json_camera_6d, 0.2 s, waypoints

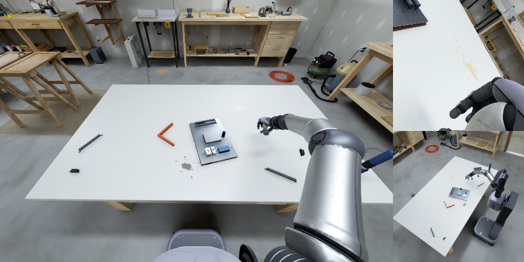R 366 -8 780, 5 59 81, -26 -77 58, 8, tips 13 24 105, 13 54 106, 5 37 62, -9 34 55. Base. Head 0 50. Camera 1436, 0 -65 -76
{"arm": {"position": [0.366, -0.008, 0.780], "rotation": [-0.965, 0.234, -0.114, -0.256, -0.774, 0.579], "gripper": 0.008, "thumb": [0.013, 0.024, 0.105], "index": [0.013, 0.054, 0.106], "middle": [0.005, 0.037, 0.062], "ring": [-0.009, 0.034, 0.055]}, "base": [0.000, 0.000, 0.000], "head": [-0.001, 0.866]}

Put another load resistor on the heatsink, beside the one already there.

{"arm": {"position": [0.366, -0.009, 0.780], "rotation": [-0.965, 0.235, -0.114, -0.257, -0.774, 0.579], "gripper": 0.008, "thumb": [0.013, 0.024, 0.105], "index": [0.013, 0.055, 0.105], "middle": [0.005, 0.037, 0.062], "ring": [-0.009, 0.034, 0.055]}, "base": [-0.019, -0.055, 0.002], "head": [0.000, 0.866]}
